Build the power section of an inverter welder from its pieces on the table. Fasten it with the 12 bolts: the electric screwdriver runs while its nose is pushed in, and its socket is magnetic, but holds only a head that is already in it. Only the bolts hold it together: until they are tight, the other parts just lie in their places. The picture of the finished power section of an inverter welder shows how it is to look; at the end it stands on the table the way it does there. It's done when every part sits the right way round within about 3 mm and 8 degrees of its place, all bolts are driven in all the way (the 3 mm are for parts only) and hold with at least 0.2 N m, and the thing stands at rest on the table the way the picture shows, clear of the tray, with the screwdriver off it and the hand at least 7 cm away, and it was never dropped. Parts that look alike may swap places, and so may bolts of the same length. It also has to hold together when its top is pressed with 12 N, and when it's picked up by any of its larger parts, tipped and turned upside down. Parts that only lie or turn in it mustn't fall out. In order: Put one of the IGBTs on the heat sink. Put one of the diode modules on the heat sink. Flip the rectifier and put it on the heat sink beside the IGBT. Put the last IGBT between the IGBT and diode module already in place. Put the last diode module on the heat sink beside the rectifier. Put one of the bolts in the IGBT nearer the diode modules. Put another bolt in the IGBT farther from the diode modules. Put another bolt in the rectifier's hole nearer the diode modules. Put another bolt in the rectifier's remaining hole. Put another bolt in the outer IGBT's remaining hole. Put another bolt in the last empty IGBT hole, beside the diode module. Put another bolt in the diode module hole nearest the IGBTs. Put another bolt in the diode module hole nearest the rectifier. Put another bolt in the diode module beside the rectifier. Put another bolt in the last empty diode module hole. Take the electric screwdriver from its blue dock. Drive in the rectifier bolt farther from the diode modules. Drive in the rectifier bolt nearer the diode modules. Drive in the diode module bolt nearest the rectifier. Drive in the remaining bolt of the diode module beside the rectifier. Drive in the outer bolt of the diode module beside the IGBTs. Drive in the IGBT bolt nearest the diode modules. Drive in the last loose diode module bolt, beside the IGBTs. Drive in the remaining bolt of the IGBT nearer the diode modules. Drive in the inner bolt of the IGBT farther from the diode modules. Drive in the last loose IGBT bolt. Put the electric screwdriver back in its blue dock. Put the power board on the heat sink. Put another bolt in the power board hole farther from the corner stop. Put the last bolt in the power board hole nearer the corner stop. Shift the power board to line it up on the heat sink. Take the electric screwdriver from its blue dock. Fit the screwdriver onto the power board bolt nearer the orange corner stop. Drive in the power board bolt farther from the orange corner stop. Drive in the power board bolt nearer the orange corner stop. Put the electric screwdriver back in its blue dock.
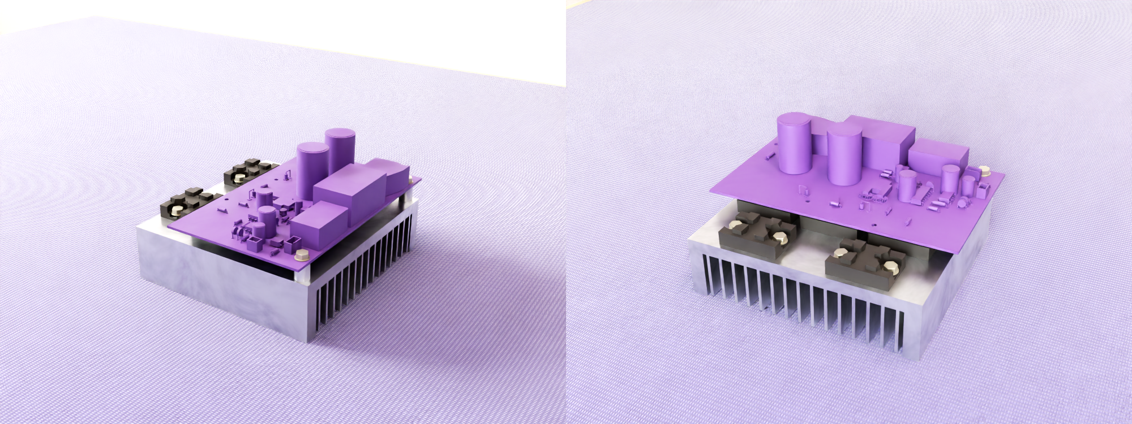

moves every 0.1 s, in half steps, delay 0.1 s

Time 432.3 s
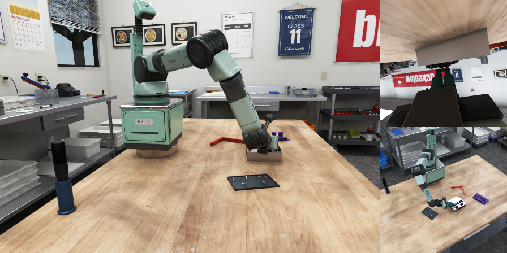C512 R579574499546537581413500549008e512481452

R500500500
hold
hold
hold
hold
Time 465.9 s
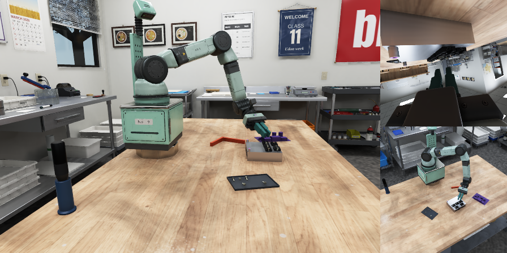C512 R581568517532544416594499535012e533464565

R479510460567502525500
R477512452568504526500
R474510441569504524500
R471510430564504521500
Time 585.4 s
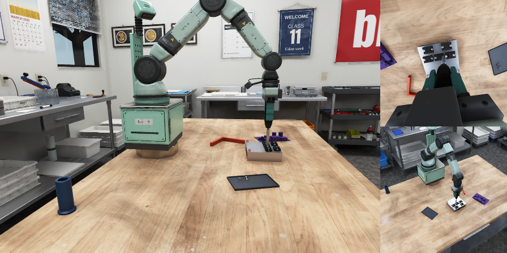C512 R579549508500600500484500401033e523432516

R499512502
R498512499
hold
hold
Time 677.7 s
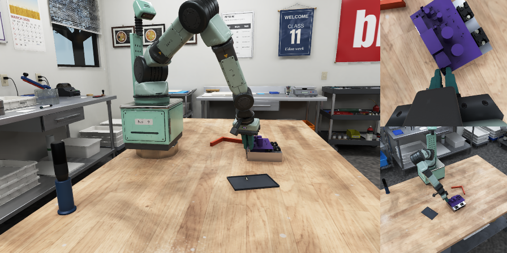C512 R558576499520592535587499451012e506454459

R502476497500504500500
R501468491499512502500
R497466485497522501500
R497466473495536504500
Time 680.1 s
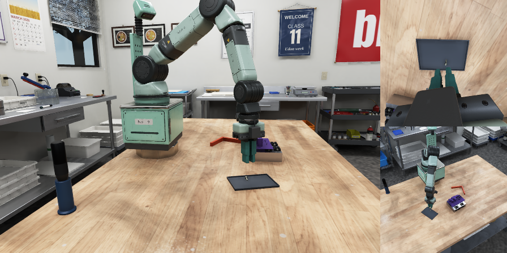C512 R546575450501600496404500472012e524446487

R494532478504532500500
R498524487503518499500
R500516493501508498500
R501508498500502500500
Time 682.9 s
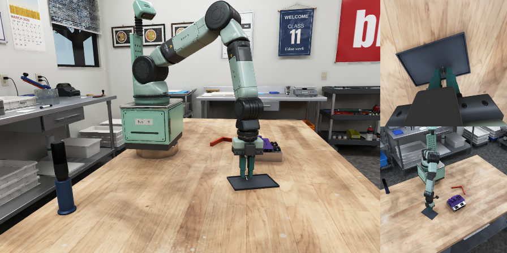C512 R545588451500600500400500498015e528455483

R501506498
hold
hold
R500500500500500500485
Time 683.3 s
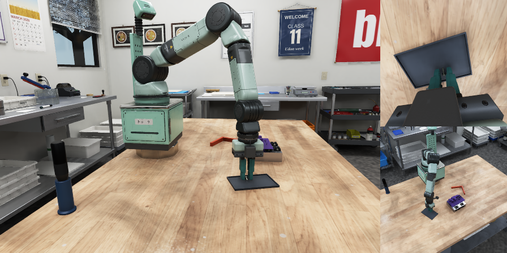C512 R545589451500600500400500498015e529457482

hold
hold
hold
hold
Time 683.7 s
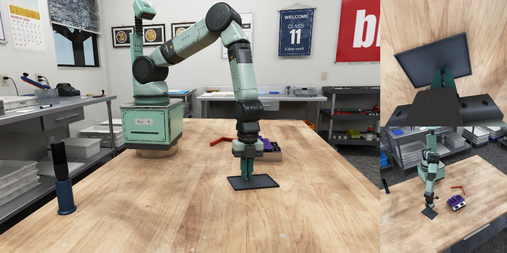C512 R545589451500600500400500498008e529457482

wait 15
R500496500
R500494500
R500488500
R500482500500502500500
R501478498500510500500
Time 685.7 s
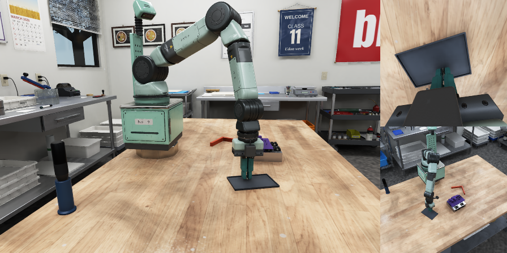C512 R545588451500600500400500498008e528456483

R502478497500518500500
R504482493500532500500
R506488490500546500500
R508494486500558500500
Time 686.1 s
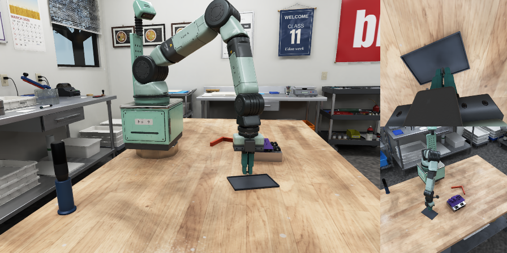C512 R546583451500600500401500511008e528453485

R511498485500566500500
R510502487500570500500
R509506489500568500500
R509510489500556500500
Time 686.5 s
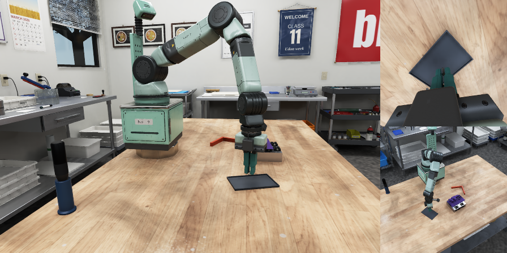C512 R547583448500600500415500552008e532455489

R508514491500544500500
R504520493498530499500
R501522498498516499500
R500518500500506500500
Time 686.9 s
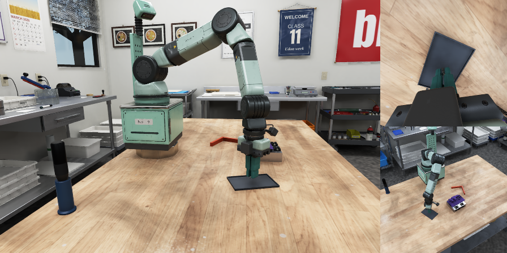C512 R549586446500600500436500577008e534460491

R502512501
R501506498
R500506500
hold
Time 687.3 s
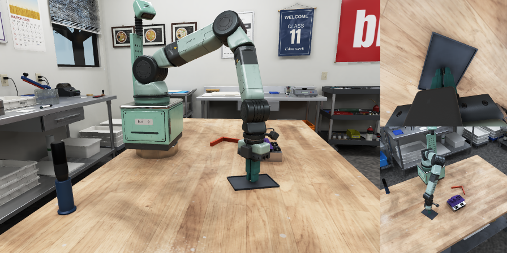C512 R549588446500600500439500579008e535462490

hold
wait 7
R500500500500500500515
R500500500500500500504
hold
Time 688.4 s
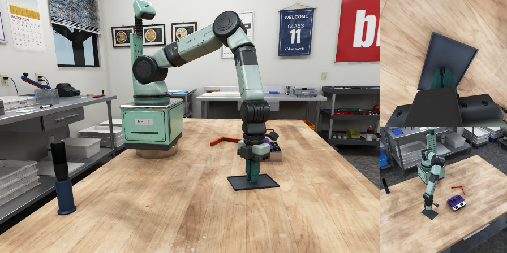C512 R549589446500600500438500579008e535462490

R500496500
R498490499
R498482499
R502478501501496498500
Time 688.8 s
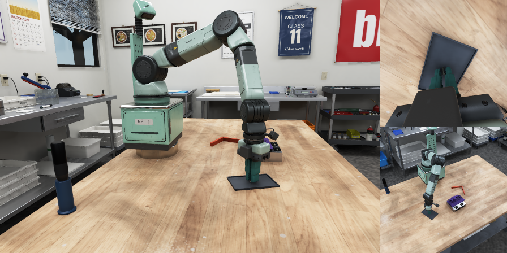C512 R549588446500600500438500579012e535462490

R503476502502488497500
R504480505505478496500
R508486507508464493500
R509492508512452491500
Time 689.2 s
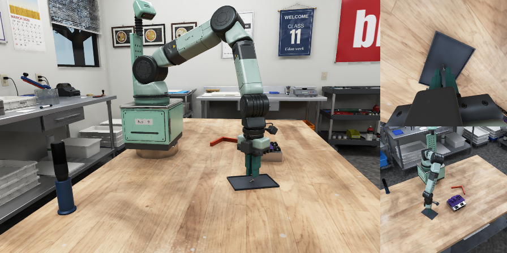C512 R549584446502600502432500574012e533458489

R510496510516442488500e476496458
R509496512518436489500
R509498512519432490500
R508500514522432494500
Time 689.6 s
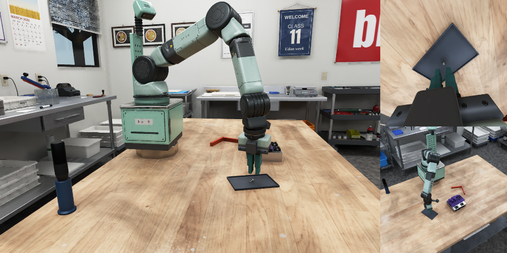C512 R551582449506599513409500542012e528456482

R508500514523432497500
R506500513522434499500
R505500512522432501500
R503500511521434503500
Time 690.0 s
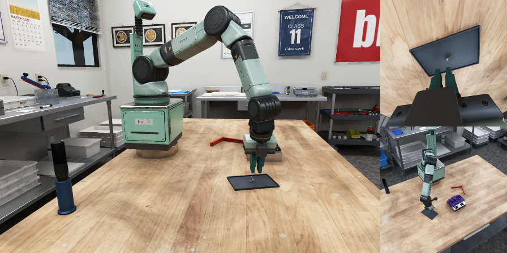C512 R553582451498596530400500495012e527461476

R503500511522434506500
R502500508520434509500
R499502509518432513500
R500500507517432514500
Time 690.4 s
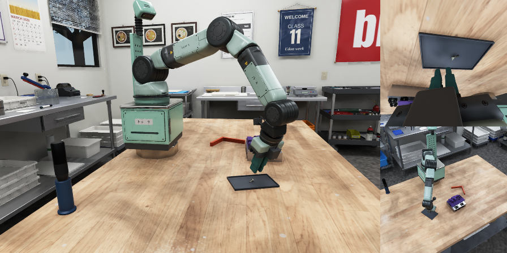C512 R553582453478590538413500450012e530470474

R500500504514432515500
R501500503513434517500
R500502500512432519500
R501502498509432521500
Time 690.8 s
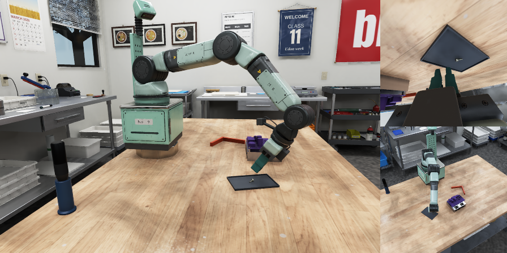C512 R553582454452582530446500416012e535481478

R501502498506432522500
R504502498504432521500
R505502496501432522500
R507500495497432521500
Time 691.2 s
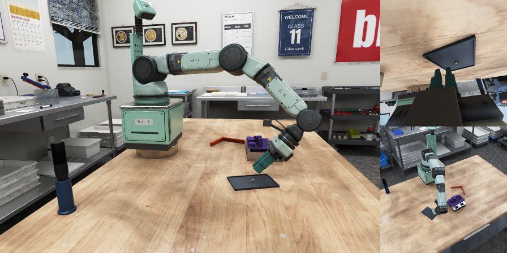C512 R554582454431572506492500400012e540490487

R507500495494432522500
R508500493493436519500
R509500496493444517500
R509500496493454512500
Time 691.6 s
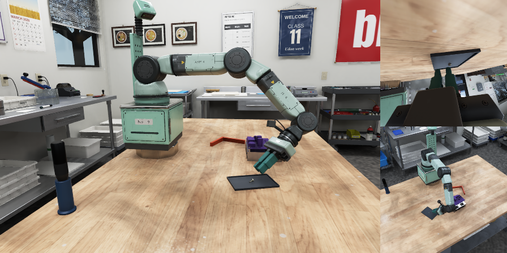C512 R555582453427561470538499408012e545492500

R508500498495468509500
R504500498497480505500
hold
hold
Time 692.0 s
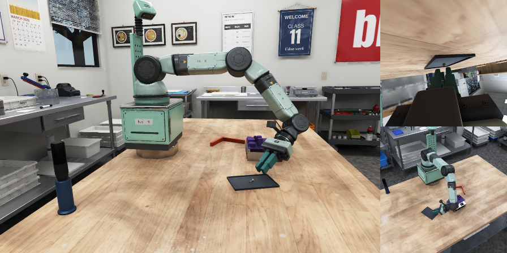C512 R557582452433555451559500419012e547491509

hold
hold
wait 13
R500500500500500500503
R496500495
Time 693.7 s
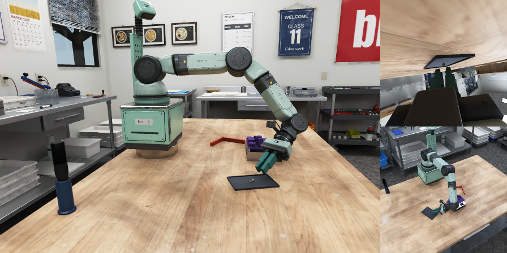C512 R557582452434555449561500421012e547490509

R489500491
R477500484500498500500
R468502479
R466504476500498500500e498490499
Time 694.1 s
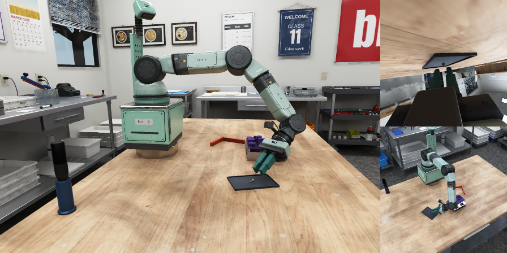C512 R553583450434555448561500421015e547489509

R466506476
R475510483
R485514489
R494516494
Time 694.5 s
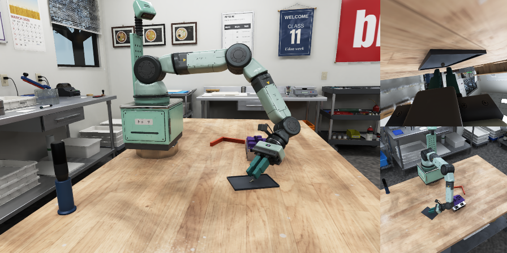C512 R548584446434555448562500421015e547488508

R498514496
R501510498
hold
R502502501
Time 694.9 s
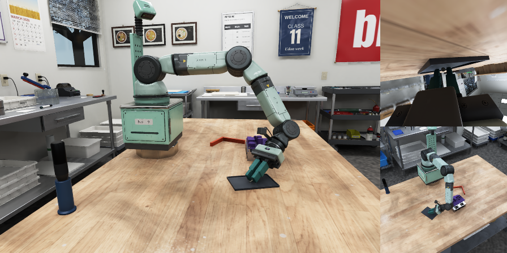C512 R547587445434555448562500421015e547490507

R502500501500498500485
hold
R500500500
hold
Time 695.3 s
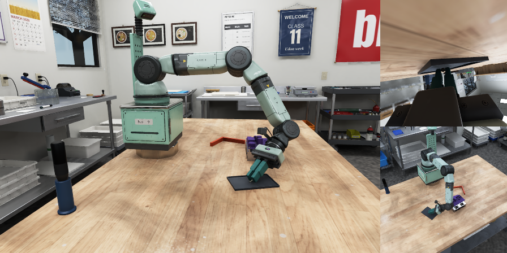C512 R547587445435555448562500422009e547490507

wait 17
R500496500
R500492500
R500484500
R499478502500502500500
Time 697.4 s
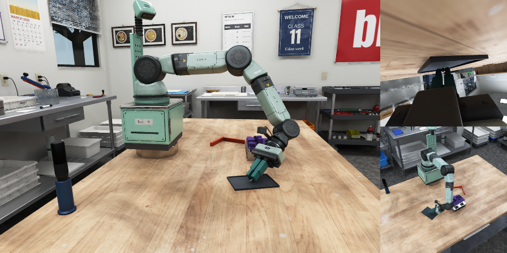C512 R547586445435555448562500422008e547489507

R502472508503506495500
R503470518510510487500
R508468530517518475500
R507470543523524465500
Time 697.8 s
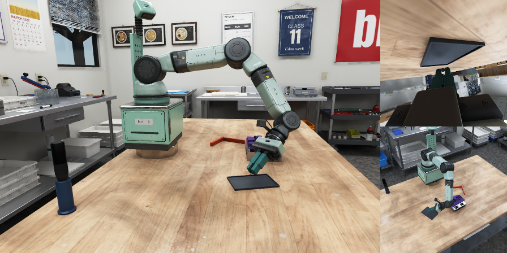C512 R548580447436561453559499419008e546482507

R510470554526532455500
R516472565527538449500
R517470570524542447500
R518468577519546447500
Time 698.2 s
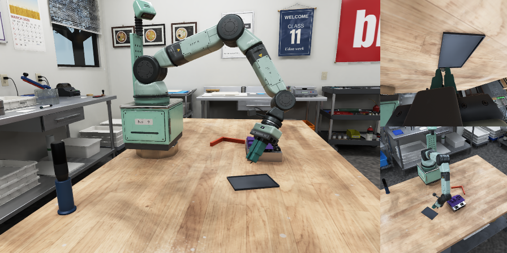C512 R550574459452585479538499408009e539462501

R518466584513552450500
R521468588507558456500
R522468594502562464500
R523468596500566472500
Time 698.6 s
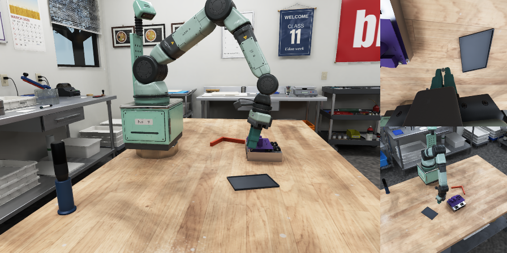C512 R554568476479598498502499400008e528444499

R525470605499570478500
R521474604498570487500
R519480608497570494500
R517486607498572496500
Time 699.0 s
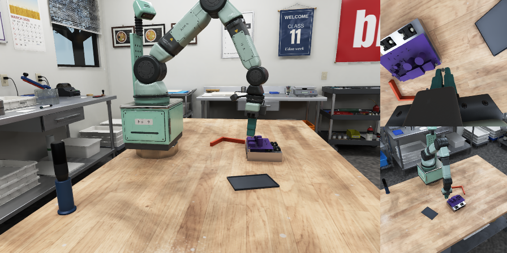C512 R558562494492600503459500409008e524434510

R516496608498574496500
R515504606498574496500
R514512600494570494500
R513520593488566493500
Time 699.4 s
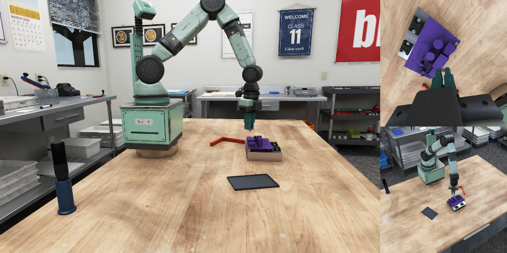C512 R561561516497600504420500440008e523432528

R511524573487552495500
R508526558489540496500
R506522534490526497500
R503518518494514499500
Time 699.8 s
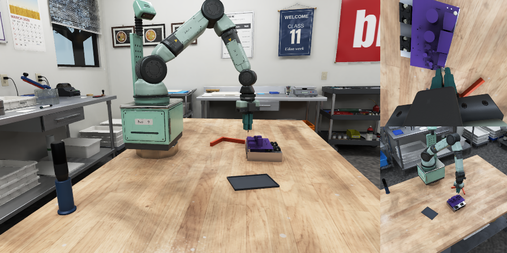C512 R563566533501600495403500477008e523437548

R503510506
hold
hold
hold
hold
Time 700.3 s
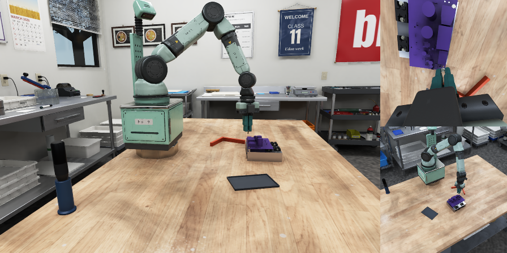C512 R564568534501600493402500481008e524439553

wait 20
R501506503
R500512504
R500518504
R501518503
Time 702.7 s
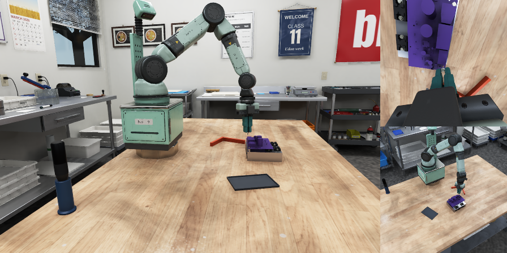C512 R564569535501600493402500481008e524440553

R501518503
R500516504
R500514504
R499510502
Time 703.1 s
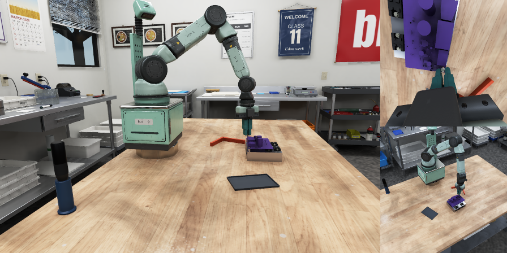C512 R564573536501600493402500481008e526442553

R500506500
R501504498
R501504498
R502502497
